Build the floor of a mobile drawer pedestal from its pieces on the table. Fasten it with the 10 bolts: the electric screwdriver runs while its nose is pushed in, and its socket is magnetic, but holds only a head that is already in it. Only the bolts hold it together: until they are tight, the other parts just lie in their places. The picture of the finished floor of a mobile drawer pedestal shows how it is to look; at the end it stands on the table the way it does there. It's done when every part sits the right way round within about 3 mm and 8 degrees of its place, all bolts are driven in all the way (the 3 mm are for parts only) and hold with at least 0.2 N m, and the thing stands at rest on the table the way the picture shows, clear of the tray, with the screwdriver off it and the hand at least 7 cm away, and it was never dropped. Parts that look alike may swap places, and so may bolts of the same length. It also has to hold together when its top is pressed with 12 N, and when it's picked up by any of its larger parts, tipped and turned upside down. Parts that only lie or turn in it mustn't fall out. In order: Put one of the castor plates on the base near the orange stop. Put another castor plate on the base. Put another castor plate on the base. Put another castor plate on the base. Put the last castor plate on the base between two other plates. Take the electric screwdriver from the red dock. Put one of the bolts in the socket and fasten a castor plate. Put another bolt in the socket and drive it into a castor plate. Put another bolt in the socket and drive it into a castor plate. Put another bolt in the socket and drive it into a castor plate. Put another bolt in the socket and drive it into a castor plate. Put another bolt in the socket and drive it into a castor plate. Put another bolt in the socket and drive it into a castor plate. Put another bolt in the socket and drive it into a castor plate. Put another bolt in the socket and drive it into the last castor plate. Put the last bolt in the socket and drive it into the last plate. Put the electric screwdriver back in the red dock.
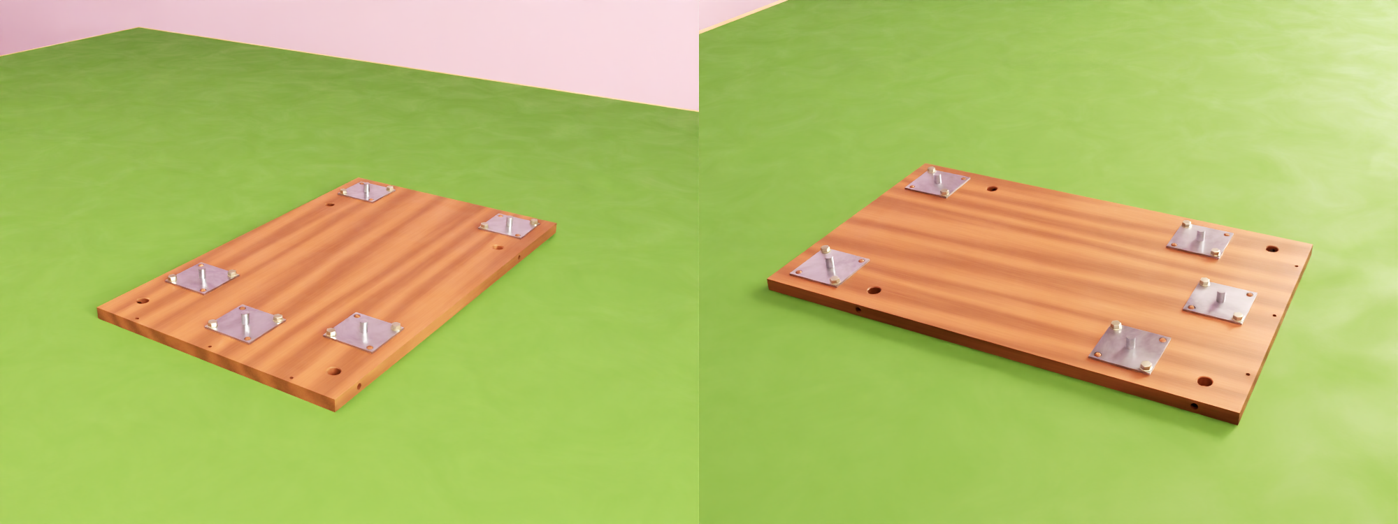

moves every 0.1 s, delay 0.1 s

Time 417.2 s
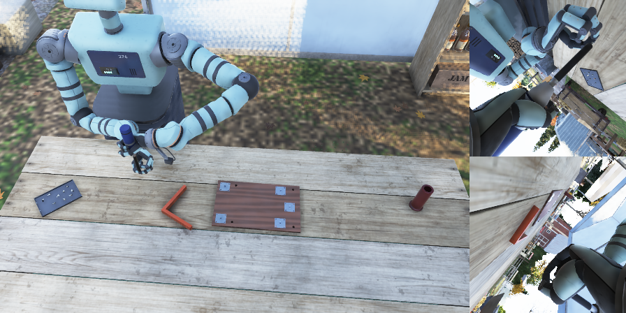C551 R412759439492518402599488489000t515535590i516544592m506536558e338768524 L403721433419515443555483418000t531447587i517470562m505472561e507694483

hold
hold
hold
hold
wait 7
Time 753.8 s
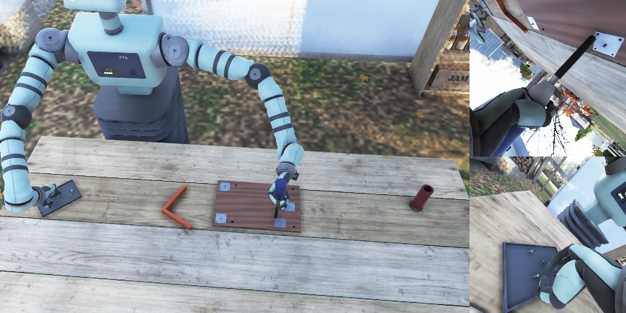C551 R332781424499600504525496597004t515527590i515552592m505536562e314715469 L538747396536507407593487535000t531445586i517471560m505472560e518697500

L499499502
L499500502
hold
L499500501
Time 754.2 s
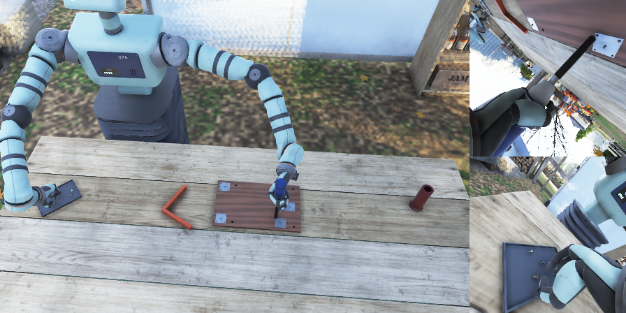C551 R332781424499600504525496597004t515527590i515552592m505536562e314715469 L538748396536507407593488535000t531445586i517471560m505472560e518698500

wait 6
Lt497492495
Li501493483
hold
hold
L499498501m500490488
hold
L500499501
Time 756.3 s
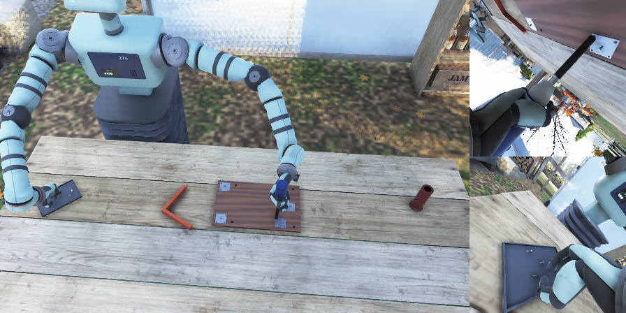C551 R332781424499600504525496597004t515527590i515552592m505536562e313715469 L538749396536507407593488535000t530445586i516471560m505472560e517698499

hold
hold
hold
hold
hold
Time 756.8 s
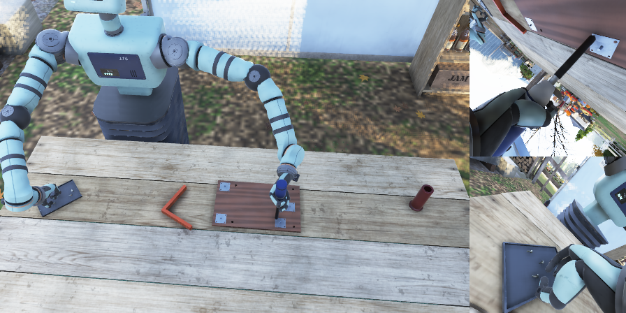C551 R332781424499600504525496597004t515527590i515552592m505536562e313715469 L538749396536507407593488535000t530445586i516471560m505472560e517698499

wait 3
L499498502
L499499501
L498500501
L498501502
L499501502
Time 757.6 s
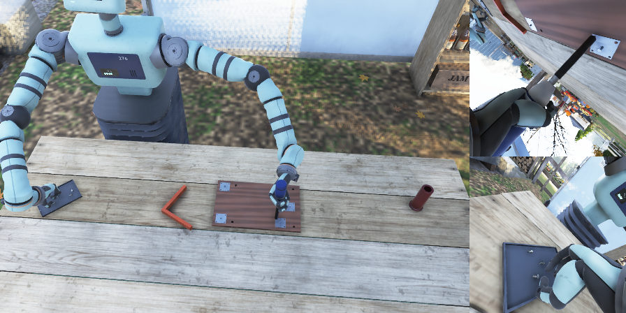C551 R332781424499600504525496597004t515527590i515552592m505536562e313715469 L538749396536507407593488535000t530445586i516471560m505472560e517698499

L500501501
L500502501t498493495
hold
hold
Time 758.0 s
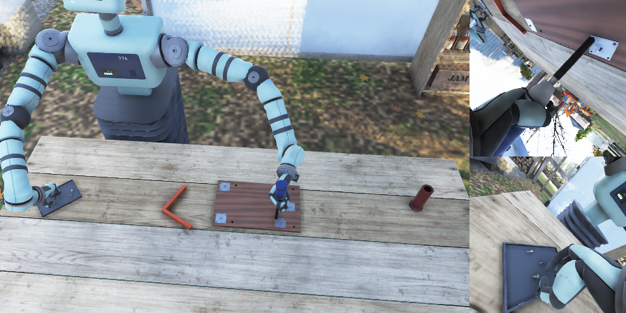C551 R332781424499600504525496597004t515527590i515552592m505536562e313715469 L538749396536508407593488535000t530445585i516471560m505472560e517699499

L498501501
hold
hold
hold
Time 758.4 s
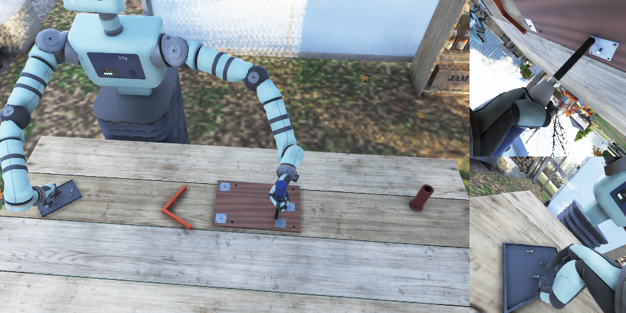C551 R332781424499600504525496597004t515527590i515552592m505536562e313715469 L538750396536508407593488535000t530445585i516471560m505472560e517699499

L500501502
hold
L499501501
L499501501t499492495
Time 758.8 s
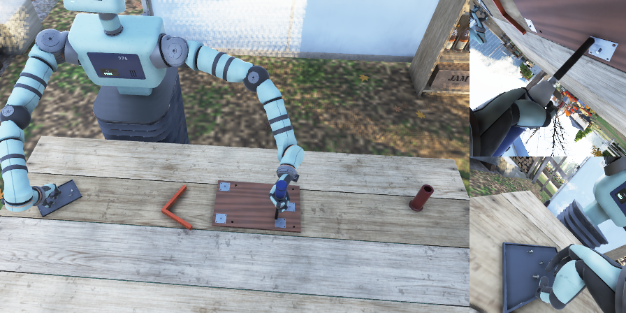C551 R332781424499600504525496597004t515527590i515552592m505536562e313715469 L538750396536508407593488535000t530445585i516471560m505472560e517699499

L499502502
hold
hold
L499501501
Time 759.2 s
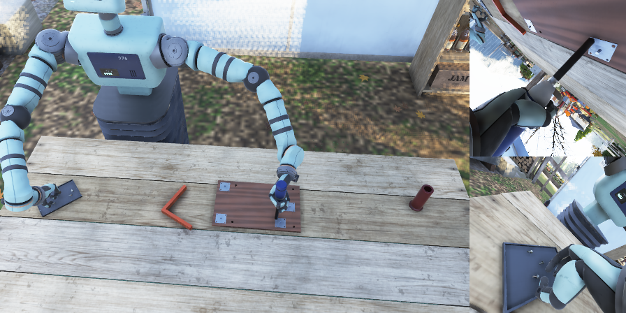C551 R332781424499600504525496597004t515527590i515552592m505536562e313715469 L538750396536508407593488535000t531445585i516471560m505472560e517699498

Lt498492495
hold
hold
hold
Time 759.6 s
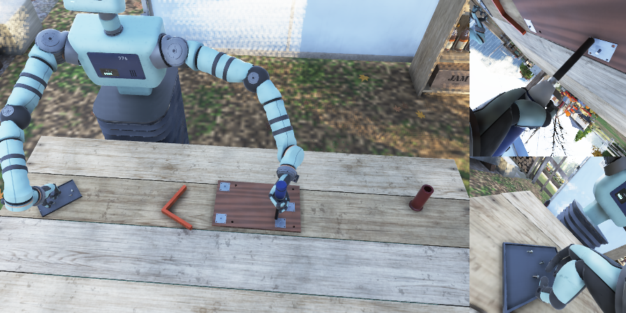C551 R332781424499600504525496597004t515527590i515552592m505536562e313715469 L538750396536508407593488535000t531445586i516471560m505472560e517700498

hold
hold
hold
Lt497492495
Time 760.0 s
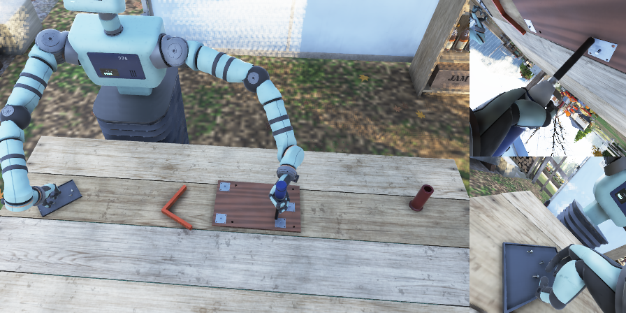C551 R332781424499600504525496597004t515527590i515552592m505536562e313715469 L538750396536508407593488535000t531445586i516471560m505472560e517700498

Li502493483
hold
hold
L498500501
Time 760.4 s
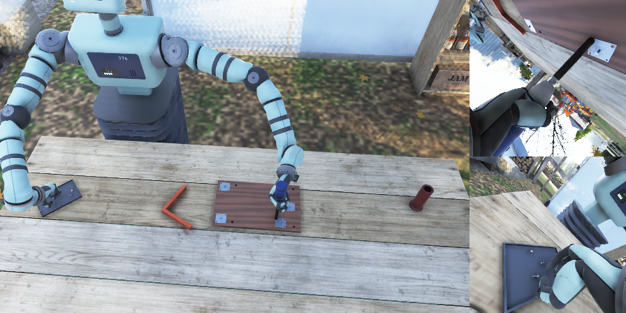C551 R332781424499600504525496597004t515527590i515552592m505536562e313715469 L538750396537508407593488536000t530445586i517471560m505472560e517700498

hold
hold
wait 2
L498500500501500499500
L496501495504500496500
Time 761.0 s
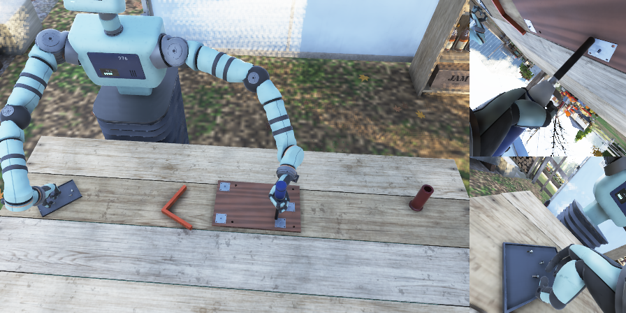C551 R332781424499600504525496597004t515527590i515552592m505536562e313715469 L538750396536508407593487535000t530445586i517471560m505472560e517699498

L493502491508500494500
L490503487512501492500
L489505485515501491500
L489507485515500491500
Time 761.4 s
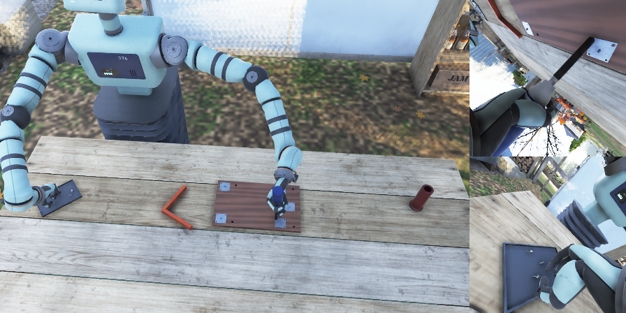C551 R332781424499600504525496597004t515527590i515552592m505536562e313715469 L536752392537516408591476532000t530445586i517471560m505472560e515697495

L490506487514500491500m500490488
L493503491510500493500i501493483
L497499496505499496500
L501493503499499500500
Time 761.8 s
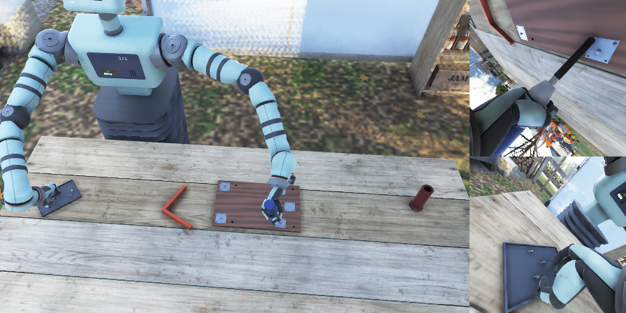C551 R332781424499600504525496597004t515527590i515552592m505536562e313715469 L532755386539530413587459525000t530445586i517471560m505472560e511693488

L504488511493500504500
L505483519487501508500
L505482524484501509500
L506483524483500509500t498491494
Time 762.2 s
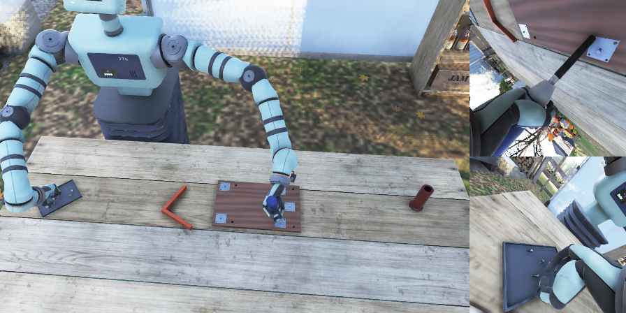C551 R332781424499600504525496597004t515527590i515552592m505536562e312715469 L534752389539524411589466529000t530445586i516471560m505472560e515693494

L507486520484500509500
L506491513488500506500
L503494508493500504500
L500496505e499502497
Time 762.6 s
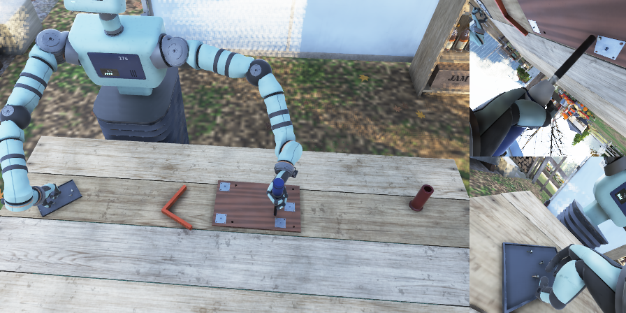C551 R332781424499600504525496597004t515527590i515552592m505536562e313715469 L537746397537508407592486535000t531445586i516471560m505472560e519695502

Re506499499
hold
hold
hold
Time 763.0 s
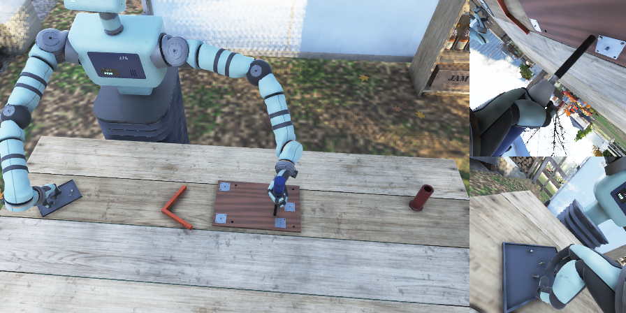C551 R332781424499600504525496597004t515527590i515552592m505536562e313715469 L537746398536507407593487535000t531445586i516471560m505472560e519695502

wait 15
Lm499491487
hold
hold
hold
Lm500491487
hold
hold
hold
hold
hold
hold
hold
hold
hold
hold
Lm501491487
hold
hold
Lm500491487
hold
hold
hold
hold
hold
hold
Lm499491487
hold
hold
hold
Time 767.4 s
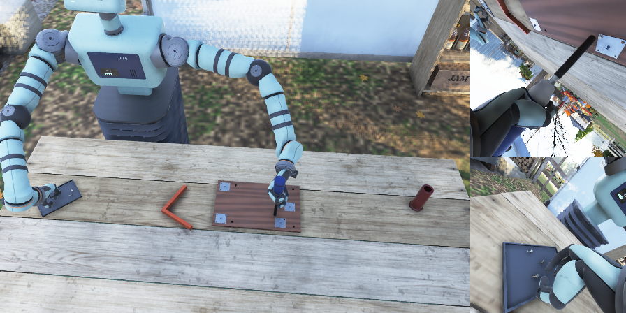C551 R332781424499600504525496597004t515527590i515552592m505536562e313715469 L537746398536507407593487535000t531445585i516471560m505472560e519695502

hold
hold
Lm500491487
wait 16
Lm501491487
hold
hold
Lm500491487
hold
hold
hold
hold
hold
Lm499491487
hold
hold
hold
hold
hold
hold
hold
Lm500491487
hold
hold
hold
hold
hold
hold
hold
hold
hold
hold
hold
hold
hold
hold
hold
Lm501491487
hold
hold
hold
Lm500491487
hold
hold
Lm499491487
hold
hold
hold
hold
hold
hold
hold
hold
hold
hold
hold
hold
hold
Lm500491487
hold
hold
hold
hold
hold
hold
hold
hold
hold
hold
hold
hold
hold
hold
hold
Lm501491488
hold
hold
hold
Lm500491487
hold
Lt497492495
Lm499491487
hold
hold
hold
L496494502
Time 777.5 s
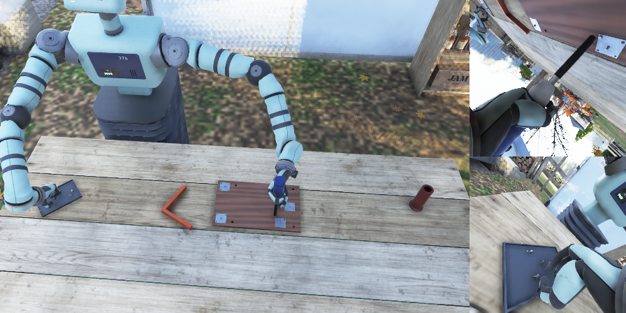C551 R332781424499600504525496597004t515527590i515552592m505536562e313715469 L537746398536507407593487535000t530445586i516471560m504472560e519695502

L492489503
L485481506500501500500
L478472508500502500500
L470468509500505500500
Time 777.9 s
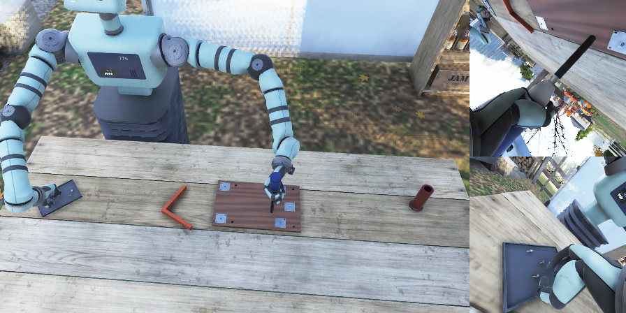C551 R332781424499600504525496597004t515527590i515552592m505536562e313715469 L531739399536507407593487535000t530445586i516471560m504472560e520688507

L464470509500510500500t498492495
L460477510500513500500
L456485511501515500500
L455491511501516500500
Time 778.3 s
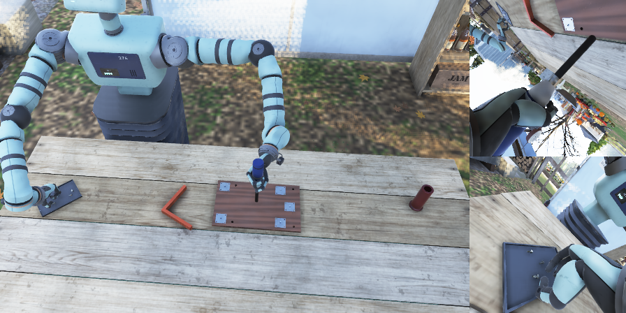C551 R332781424499600504525496597004t515527590i515552592m505536562e313715469 L516730403522506403597487521000t530445586i516471560m504472560e521682511

L454494511500516501500
L453494510500516501500
L453493509500516500500m501491487
L453493510500516500500
